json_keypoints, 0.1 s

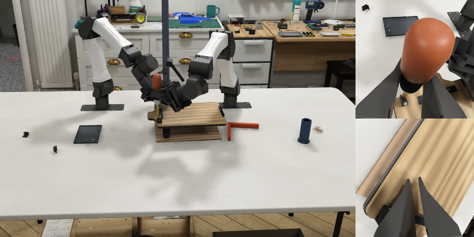R 239 2 103, 29 55 -78, 39 68 62, 11. L 388 -50 213, -31 -83 -46, -94 35 -2, 29. Camera 1876 -40 835, -90 5 -44, 5 100 0
{"right": {"points": [204.1, -64.5, 196.9, 232.9, -8.8, 93.4, 245.2, 12.2, 112.8]}, "left": {"points": [424.5, 49.6, 268.6, 364.8, -41.7, 212.8, 411.0, -59.0, 213.7]}}

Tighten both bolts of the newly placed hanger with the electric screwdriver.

{"right": {"points": [204.1, -64.7, 196.8, 232.9, -9.0, 93.4, 245.1, 12.0, 112.6]}, "left": {"points": [424.4, 49.7, 268.6, 369.4, -43.4, 213.0, 406.2, -57.2, 213.7]}}
